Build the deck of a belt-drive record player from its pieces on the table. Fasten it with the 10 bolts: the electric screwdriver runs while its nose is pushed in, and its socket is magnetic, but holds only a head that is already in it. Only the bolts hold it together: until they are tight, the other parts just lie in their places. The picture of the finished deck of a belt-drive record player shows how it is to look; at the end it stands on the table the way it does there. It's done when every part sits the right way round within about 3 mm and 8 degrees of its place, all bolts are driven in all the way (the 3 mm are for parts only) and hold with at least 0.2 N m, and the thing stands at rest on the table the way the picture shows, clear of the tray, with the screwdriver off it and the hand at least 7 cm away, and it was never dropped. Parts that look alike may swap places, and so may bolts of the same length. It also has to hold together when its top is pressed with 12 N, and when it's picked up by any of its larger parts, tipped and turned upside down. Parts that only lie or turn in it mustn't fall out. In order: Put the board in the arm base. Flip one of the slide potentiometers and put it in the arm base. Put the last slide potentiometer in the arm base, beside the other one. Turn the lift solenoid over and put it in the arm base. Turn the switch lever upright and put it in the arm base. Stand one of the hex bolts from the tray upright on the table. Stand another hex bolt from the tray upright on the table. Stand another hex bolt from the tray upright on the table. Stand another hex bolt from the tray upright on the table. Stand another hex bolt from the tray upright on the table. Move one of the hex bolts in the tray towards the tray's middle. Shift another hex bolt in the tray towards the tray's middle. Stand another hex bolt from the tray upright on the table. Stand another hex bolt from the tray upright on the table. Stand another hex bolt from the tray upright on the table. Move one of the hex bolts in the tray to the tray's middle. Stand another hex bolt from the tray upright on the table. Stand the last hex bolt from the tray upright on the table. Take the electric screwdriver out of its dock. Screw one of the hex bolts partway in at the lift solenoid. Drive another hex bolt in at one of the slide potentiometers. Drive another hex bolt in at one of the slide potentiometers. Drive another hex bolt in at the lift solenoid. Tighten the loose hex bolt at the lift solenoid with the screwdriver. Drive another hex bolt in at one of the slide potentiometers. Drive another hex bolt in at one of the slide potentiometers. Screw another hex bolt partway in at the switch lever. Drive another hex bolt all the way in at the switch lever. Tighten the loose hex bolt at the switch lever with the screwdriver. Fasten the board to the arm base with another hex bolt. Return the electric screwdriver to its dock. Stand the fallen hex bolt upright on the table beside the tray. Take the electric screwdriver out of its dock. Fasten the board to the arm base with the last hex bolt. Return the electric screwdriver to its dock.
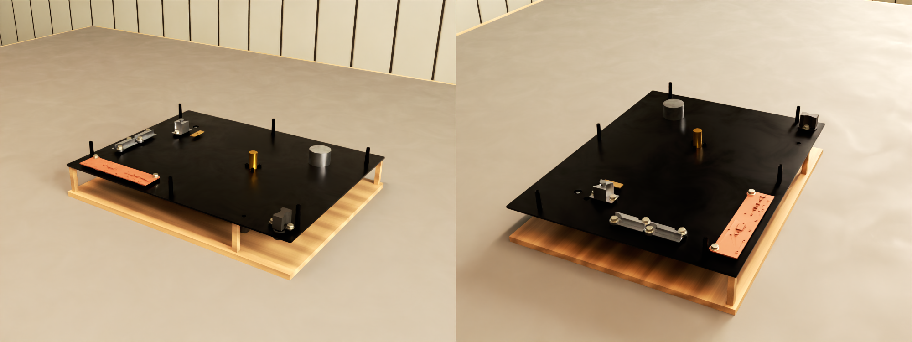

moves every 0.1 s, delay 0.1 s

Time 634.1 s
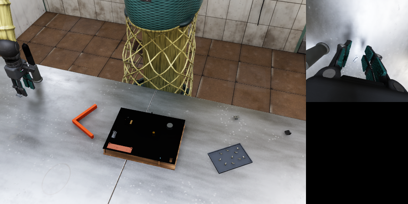C546 R355731497500600500458499409040e361567554

R501499500
hold
hold
hold
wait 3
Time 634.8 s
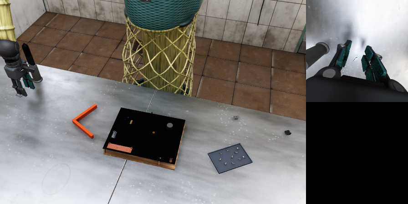C546 R355731497499600500458499409040e362567553

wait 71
R500500500500501500495
R496501501500504500500
R491502501500507500486
R485504501500511500500
R482506501500514500500
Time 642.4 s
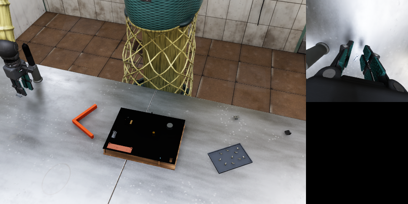C546 R353732497499600500453499412024e361568554

R485506500500513500500
R489504500500510500500
R493502500500507500500
R495501500500505500500
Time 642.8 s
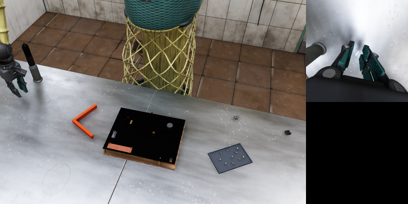C546 R347734498500600500438500421026e359570554

R498500500500502500503
hold
R501499500500500500496
hold
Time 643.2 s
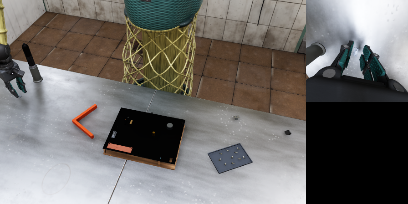C546 R345735498500600500435500424029e358571554

hold
R500500500
hold
hold
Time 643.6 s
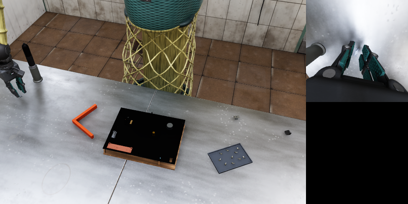C546 R345735498500600500435500424025e358571554

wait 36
R501500500500500500496
R501502500
R501504500500500500494
R500505499500501500500
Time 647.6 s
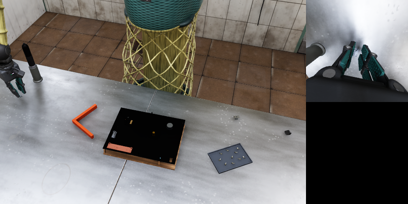C546 R345735498500600500435500424016e358571554

R500504499500501500497
R501504499
R501504500
R500504500
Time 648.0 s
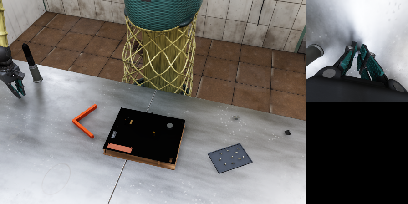C546 R345738497500600500434500425013e358573553

R500504500
R500504500
R500504500
R501504500
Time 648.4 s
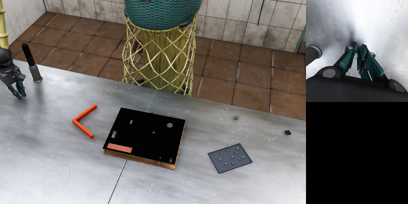C546 R345739497500600500434500425013e358575552

R501504500
R501504500
R500503500
R500502500
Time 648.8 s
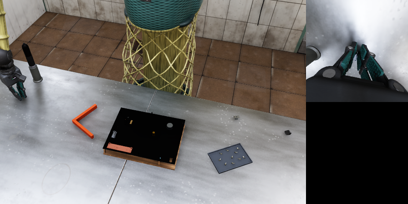C546 R345741497500600500434500425013e358576551

R501502500
R501502500
R501499500
hold
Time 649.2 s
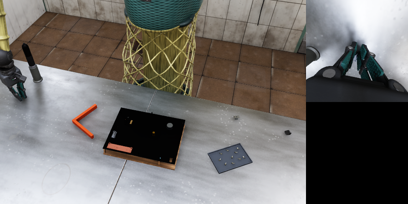C546 R345742497500600500434500425013e358577550

R500500500
hold
hold
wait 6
R500500499500500500487
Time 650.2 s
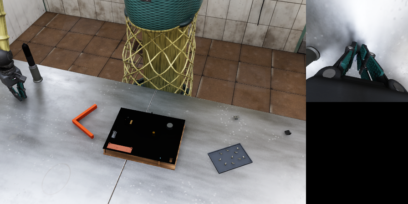C546 R345742497500600500434500425013e358577550

hold
hold
hold
hold
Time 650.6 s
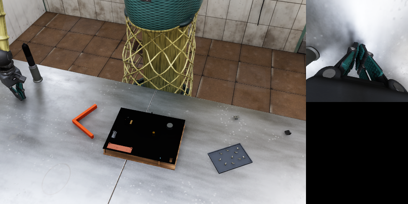C546 R345742497500600500434500425004e358577550

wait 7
R500499500
R500495500
R500489501
R501486501
R501488501
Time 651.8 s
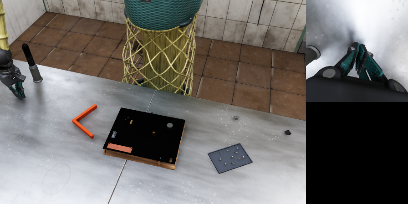C546 R345740497500600500434500425004e358575551

R500493500
R500497500
hold
hold
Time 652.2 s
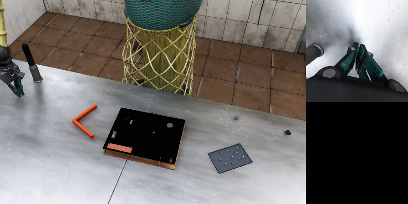C546 R345737497500600500434500425004e358573553

hold
hold
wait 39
R503496498500499501500
R509489496500497501500
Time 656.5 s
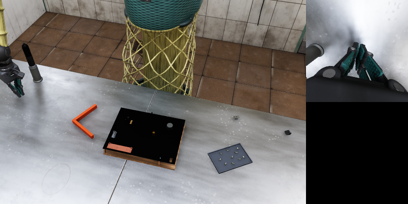C546 R345737497500600500434500425004e358573553

R518483493500492500500
R527482489500487500500
R534485486500484500500
R538488485501483500500
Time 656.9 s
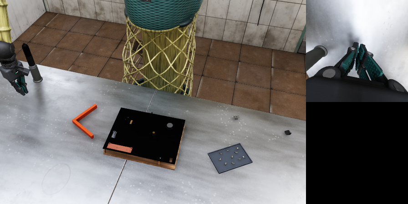C546 R354730494500600500445500416004e362568552

R539489484501482500500
R539490485500481499500
R539491484500481499500
R539493483500482499500
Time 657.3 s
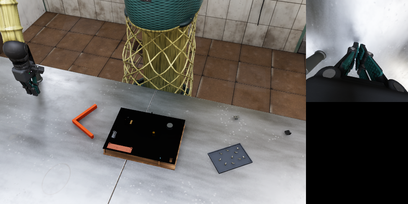C546 R370726487500600500470500405004e369564547

R539494483500482500500
R539494484500482500500
R538494484500482500500
R537494485500482500500
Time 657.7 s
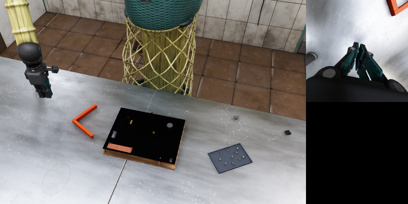C546 R387723480499600501497501400004e376562541

R537494485500482499500e508502491
R537495484500482499500
R537496484500482500500
R538497484500482500500
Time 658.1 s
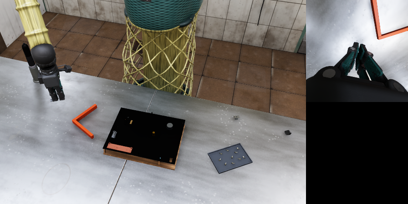C546 R403721473500600501524501403004e381562536

R539497484500482500500
R538497485500482500500
R537499485500481499500
R537500485500482499500e509510486
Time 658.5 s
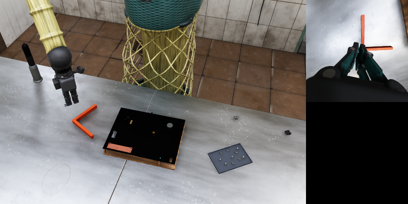C546 R419720466499600501549501413004e388564529

R538501484500482500500
R538501484500482500500
R539502484500482500500
R539501485500482500500
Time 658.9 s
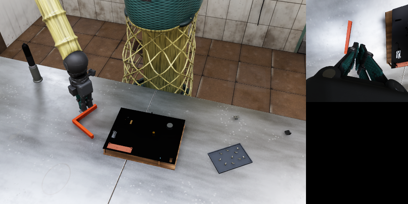C546 R435720459499600501571502429004e394568523

R538502485499482500500e515513485
R539502484499482499500
R538504484500482499500
R537506484500482500500
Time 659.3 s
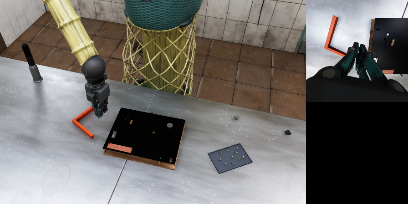C546 R451721453499600501587501451004e401573516

R533508486500484500500
R526509489499488500500
R517509492499492500500
R510509495499495500500
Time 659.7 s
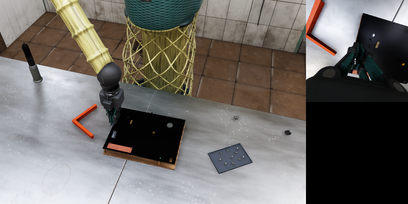C546 R464725447498600500596502471004e408580509

R506508497500497500500
hold
hold
hold
